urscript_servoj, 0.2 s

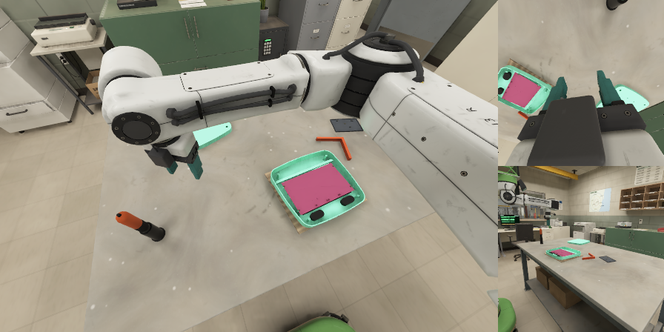R joints 20 84 -90 112 85 -93 -55, 779 243 1043, -1 0 -100, 54 84 -1, 60. Torso joints 492. Base. Head -20 56. Camera 509 171 1401, 52 -19 -83, -34 -94 0
servoj([0.3408, 1.4743, -1.5663, 1.9490, 1.4886, -1.6171, -0.9583])
rq_move(93)
set_torso([0.492])
set_base([0.000, 0.000, 0.0000])
set_head([-0.3465, 0.9787])

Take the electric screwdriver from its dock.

servoj([0.2053, 1.4927, -1.5648, 1.8291, 1.4912, -1.5987, -1.1605])
set_torso([0.490])
